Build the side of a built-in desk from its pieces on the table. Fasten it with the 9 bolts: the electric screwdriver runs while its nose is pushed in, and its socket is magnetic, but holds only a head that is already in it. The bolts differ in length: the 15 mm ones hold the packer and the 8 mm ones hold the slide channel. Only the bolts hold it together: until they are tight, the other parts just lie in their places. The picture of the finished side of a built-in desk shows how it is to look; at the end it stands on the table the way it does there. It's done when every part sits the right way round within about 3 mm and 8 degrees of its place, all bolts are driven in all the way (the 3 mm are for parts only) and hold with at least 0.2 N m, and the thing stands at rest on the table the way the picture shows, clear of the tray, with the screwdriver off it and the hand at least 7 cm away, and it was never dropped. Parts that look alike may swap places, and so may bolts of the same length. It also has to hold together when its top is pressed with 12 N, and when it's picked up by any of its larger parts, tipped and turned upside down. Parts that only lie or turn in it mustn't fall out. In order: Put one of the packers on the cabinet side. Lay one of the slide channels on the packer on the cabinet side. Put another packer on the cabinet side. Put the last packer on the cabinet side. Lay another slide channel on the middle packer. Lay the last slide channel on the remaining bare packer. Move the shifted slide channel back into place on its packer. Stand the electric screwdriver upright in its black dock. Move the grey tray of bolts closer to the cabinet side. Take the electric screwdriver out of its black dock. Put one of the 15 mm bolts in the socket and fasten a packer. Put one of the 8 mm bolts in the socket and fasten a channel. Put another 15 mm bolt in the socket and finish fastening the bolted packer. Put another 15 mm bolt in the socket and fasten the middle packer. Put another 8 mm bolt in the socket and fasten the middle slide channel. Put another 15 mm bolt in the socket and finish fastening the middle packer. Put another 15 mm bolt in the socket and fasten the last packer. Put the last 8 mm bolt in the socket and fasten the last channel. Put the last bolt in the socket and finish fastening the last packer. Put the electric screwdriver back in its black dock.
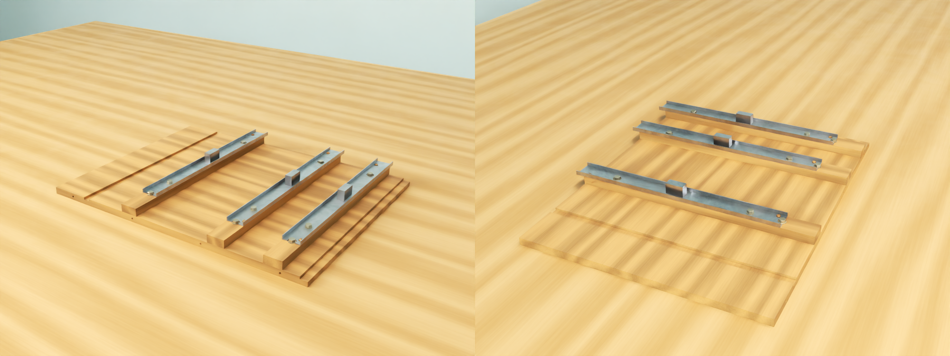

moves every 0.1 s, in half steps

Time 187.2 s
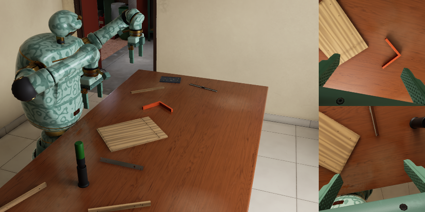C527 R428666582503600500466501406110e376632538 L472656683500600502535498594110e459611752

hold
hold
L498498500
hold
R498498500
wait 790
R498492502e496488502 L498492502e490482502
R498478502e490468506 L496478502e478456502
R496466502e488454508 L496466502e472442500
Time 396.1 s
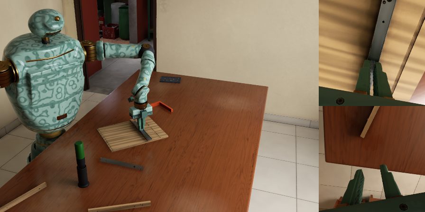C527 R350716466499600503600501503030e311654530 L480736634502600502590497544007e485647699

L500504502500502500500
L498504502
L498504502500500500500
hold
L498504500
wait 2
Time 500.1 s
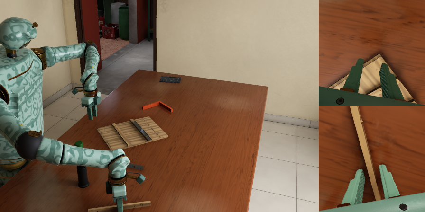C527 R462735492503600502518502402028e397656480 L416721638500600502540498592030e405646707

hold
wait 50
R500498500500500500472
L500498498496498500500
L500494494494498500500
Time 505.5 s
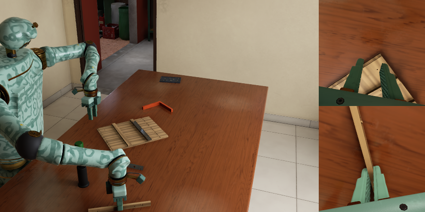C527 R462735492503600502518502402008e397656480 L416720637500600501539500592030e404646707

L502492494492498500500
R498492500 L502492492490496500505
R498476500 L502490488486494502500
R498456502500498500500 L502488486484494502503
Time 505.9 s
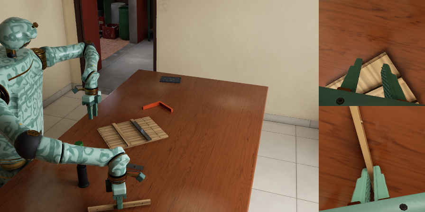C527 R462732492503600502519502402008e396655479 L417718635499600492537508593033e402646709

R498434506500494500500 L504486484482494502500
R494424518502486500500 L504486482480494502500
R487424542508468500500 L504486482478494502500
R481438566510452498500 L504484482478492504503
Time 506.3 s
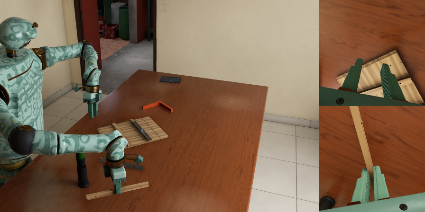C527 R461718496504600505531504405008e394648476 L418716631499598479533520592033e399647712

R477460586512438496500 L504482482478492504500
R475480596514430494500e502498500 L504482482478494504500
R475488600516428492500 L504484480478494504500
R475490598516428490500 L504484480478492504500
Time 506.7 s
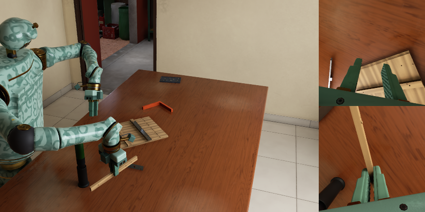C527 R457712518503598517576509436008e394647476 L419712626497592462526537589036e395649715

R473488598516426488500 L506482482478492504500
R471488598516428486500 L504482482478494504504
R473488598514430484500 L504482482478494506500
R475490596514430482500 L506482482478492506500
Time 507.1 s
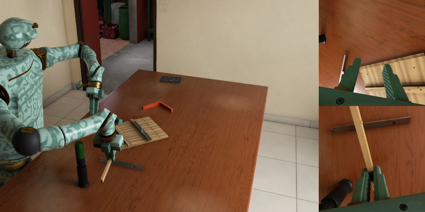C527 R452710539501596529599503485008e396651478 L420708621496585448520552583040e392650717

R477488598514430480500 L506482482478492506500
R475488598514430478500e518516524 L504482482478494506500
R475486598514432474500 L504482482480494506500
R475486598516432472500 L504482482480494506504
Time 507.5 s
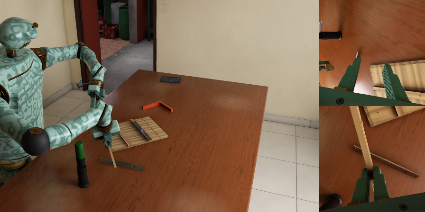C527 R448708560500592539592485536008e400655483 L421704617495576435514565575040e390651719

R473486596514434472500 L504484484482496506500
R473486596514434470500 L504484486482496504500
R473486598514436466500 L502484488484496504500
R475486596514438466500 L500488490486496504500
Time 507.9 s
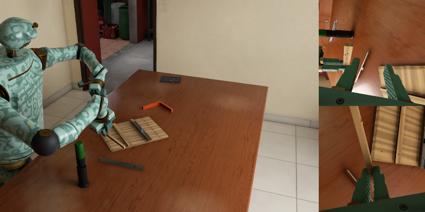C527 R442705582500588548559462571008e404661492 L422700614495567426509574567044e389653719

R477488590512440466500 L502490490488498504500
R479490582512446466500 L504490492490498504500
R481490572512454470500 L502490494490498504505
R483492558508464476500 L500492494492498502500
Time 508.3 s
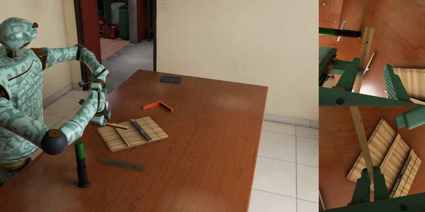C527 R438702599499584555518446582008e408666501 L423698612494561421506579561049e388654719

R487494542506474482500 L498494494494498502500
R492496528504484488500 L498496496496500502497
R496496512502492494500
hold
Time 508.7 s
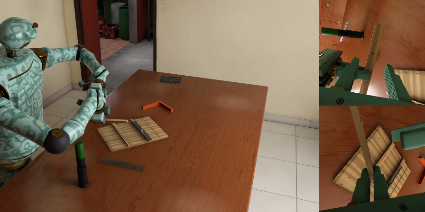C527 R437702604500583556505444582008e409668505 L423698611494559420505581559046e388655719

hold
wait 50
L500500498
L498506488
L496514480
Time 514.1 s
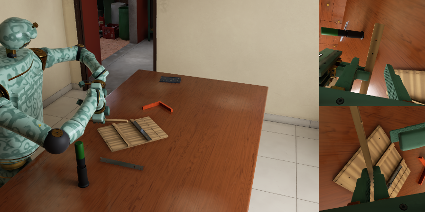C527 R437701604500583556505444582008e409668505 L423698610494559420505581559046e389655719

L496520472498498500500
L496522470
L496518474
L496512478
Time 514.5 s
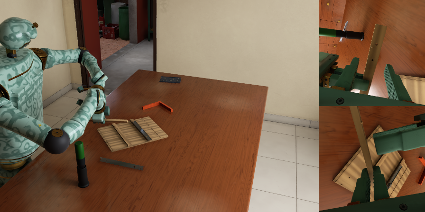C527 R437702604500583556505444582008e409668505 L422703604494558419504581558046e393658716

L498510484
L498508488
L498506492
L498504494
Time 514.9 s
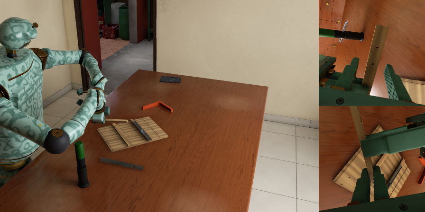C527 R437701604500583556505444582008e409668505 L422705601494558419504581558046e395659714

hold
hold
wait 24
L500500500500500500460
L500500500500500500460
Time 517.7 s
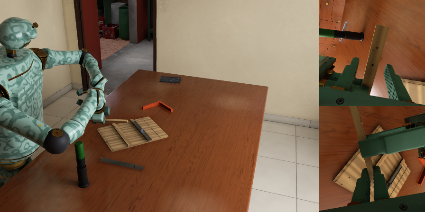C527 R437701604500583556505444582008e409668505 L422705601494558419504581558035e395660714

L498498500500500500465
hold
hold
R500500500
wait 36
R500500500500500500520
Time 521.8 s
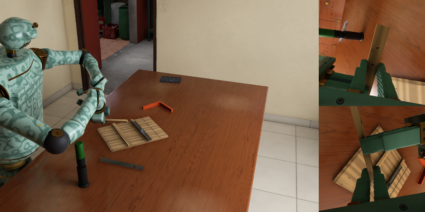C527 R437701604499582557505444582008e409668505 L422705601494559419504581558018e395660714

hold
hold
hold
R498494498
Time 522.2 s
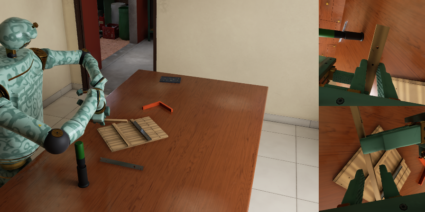C527 R437702604499582557505444582028e409668505 L422705601494558419504581558018e395660714

R498486492
R498476484 L500502502504502496500
R496466476 L500504508510506490500e508484498
R496458470 L498506514518514482500
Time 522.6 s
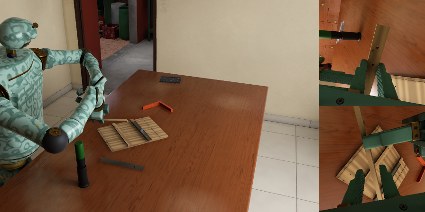C527 R436696600500582557505444582028e409666502 L422706602495563422510578562018e396658713

R496450466 L500510520528520474500
R497458464496500500500 L500512524534526470500
R499480462490500500500 L500512528538532469500
R501498452484500502500 L502512530540534471500
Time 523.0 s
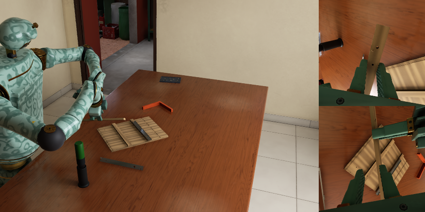C527 R436689592500585553505447585028e408659497 L422709609497581441540555573018e399653711

R503502436476500502500 L502514532540536473500
R503502420468500502500 L500512532540540475500
R503502408462500503500 L500512532542542479500
R503502404460500503500 L500510530542542483500
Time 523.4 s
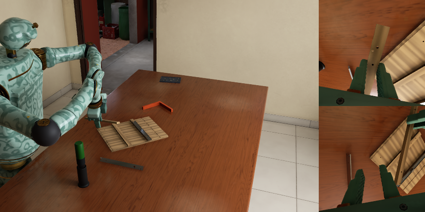C527 R437690575498595531506469595028e406651491 L423713617499595468568524569018e405648706

R505502404460500503500 L500510530540542487500
R505502410464500501500 L500510530538540489500
R503502422468500502500 L502510528534536492500
R503500438474500502500 L500512522528528494500
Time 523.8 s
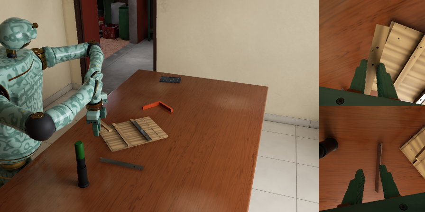C527 R438691559497599510506490599028e404643487 L424715623501600492585503553018e412643698

R503500452480500502500 L500516516520520498500
R500500468486500502500 L500514508512512498500
L498506504504506500500
hold
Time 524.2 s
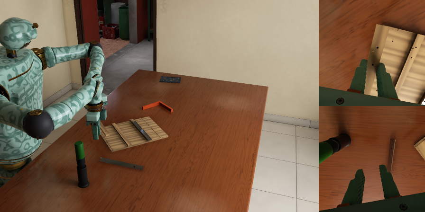C527 R438691552496600500506501600028e403640486 L424717626502600501590498544018e414642695

L498498500500500500500
hold
hold
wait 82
L500500500
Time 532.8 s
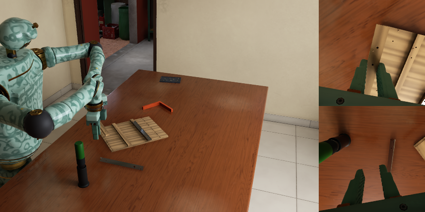C527 R438691552496600500506501600028e404640487 L424717626502600501590497544018e414642695

L510508504
L522520510
L528532514
L526540514
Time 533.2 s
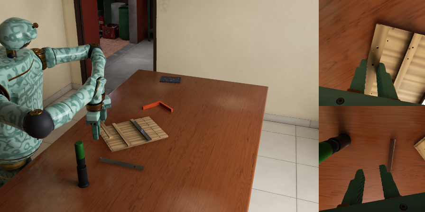C527 R438691552496600500506501600028e403640487 L429723628502600502590498544018e414645696

L522540512
L518536510
L514530508
L512526506
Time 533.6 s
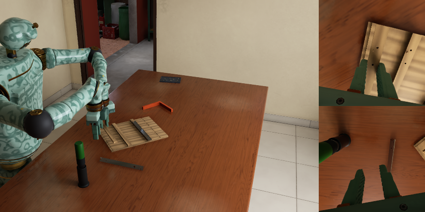C527 R438691552496600500506501600028e403640487 L432730630502600501590498544018e413651696

L510524506
L508522504
L506518502
L504516502
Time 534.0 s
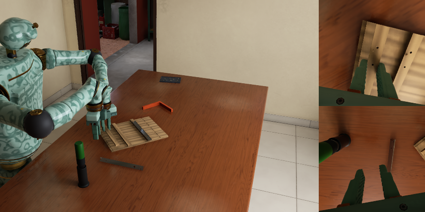C527 R438691552496600500506501600028e403640487 L434735630502600502590498544018e413654696

L502514502
L502510502
L500508500
L498506500
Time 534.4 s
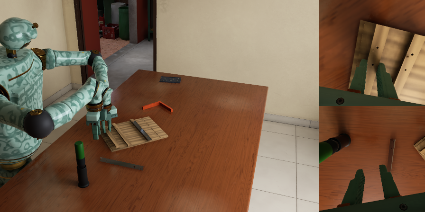C527 R438691552496600500506501600028e404640487 L435737631502600501590497544018e413655695

hold
L500500500
hold
hold
hold
L498498500
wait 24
L498500500
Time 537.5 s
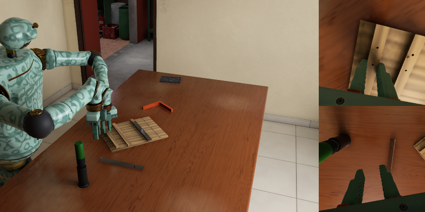C527 R438691552496600500506501600028e404640487 L435738631502600501590497544018e413655695

L498502500
L498504500
L500506500
L500506500
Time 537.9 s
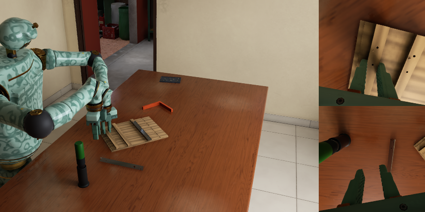C527 R438691552496600500506501600028e404640487 L435739631502600502590497544018e413656695

L500504500500502500500
L498504502
L498504500500500500500
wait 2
L498504498
hold
L500504498
L500504500
hold
L500504502
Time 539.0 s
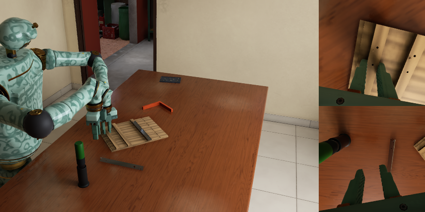C527 R438691552496600500506501600028e404640487 L435739631502600501590498543018e413656695

hold
hold
L498504500
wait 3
Le492518504
hold
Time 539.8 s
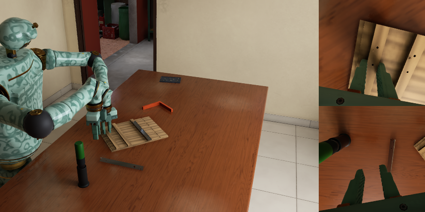C527 R438691552496600500506501600028e403640487 L435739631502600502590497543018e412658695

hold
hold
hold
hold
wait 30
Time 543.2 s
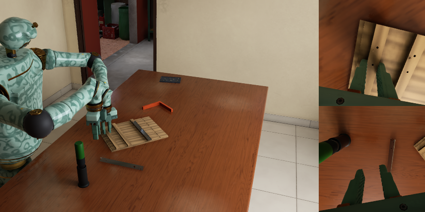C527 R438691552496600500506501600028e403640487 L435739631502600502590498543018e412658695

L498502500500500500514
L498500500500500500512
L500496500
L500494500
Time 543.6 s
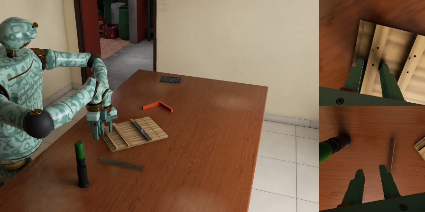C527 R438691552496600500506501600028e403640487 L435739631502600502590498543030e412658695

L500488500
L500474500
L498456500
L500438500
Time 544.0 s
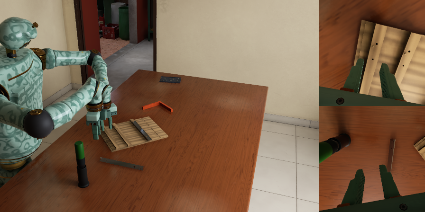C527 R438691552496600500506501600028e403640487 L434732631502600501590497543030e412655696

L500432500
L500440500
L498458500
L498478500
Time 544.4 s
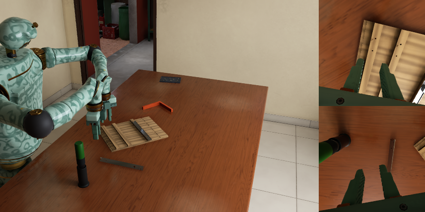C527 R438691552496600500506501600028e403640487 L435721631502600501590497543030e412648698

hold
hold
hold
hold
hold
L500500500
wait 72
R500498496
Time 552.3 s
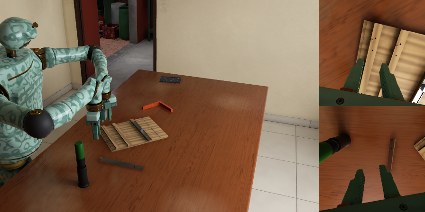C527 R438691552496600500506501600028e403640487 L435721631502600502590498543030e412647697

R506498482498502500500
R516498466496506502503
R527500444494510504500
R533502424492514504495
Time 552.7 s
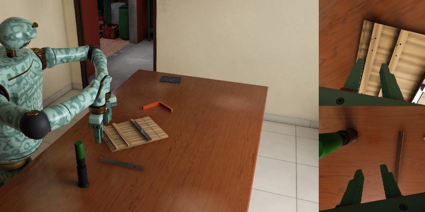C527 R443691543494600497512504599031e402639484 L435721631502600502590498543030e412647697

R531504410490516504500
R525508402490518506494
R511514400490518506500
R495522398488518504500
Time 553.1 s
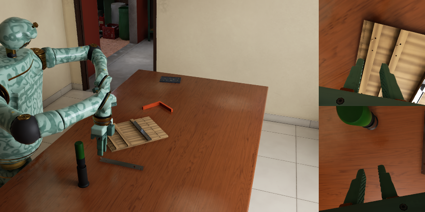C527 R447694522489599491524512596023e396640478 L435721631502600502590498543030e412647697

R477528400488518502500
R465530406488518504497
R461532407488516504500
R461534409488516504500
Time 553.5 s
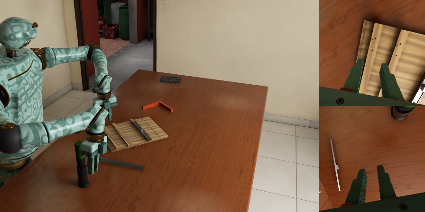C527 R440701501485598484536520591020e386642469 L435721631502600501590498543030e412647697

R459536407488516502500
R459534409488516502500
R459534409488516502500
R461534411488516502497
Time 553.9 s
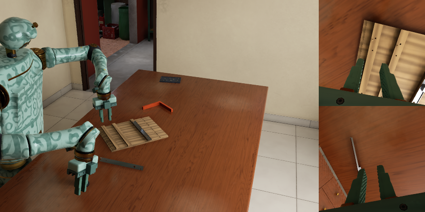C527 R432709481481596478546528584019e375646462 L435721631502600501590498543030e412647697

R465536424490514502507
R473536438492510502500
R483536460494508502500e486504494
R490532478496504500500
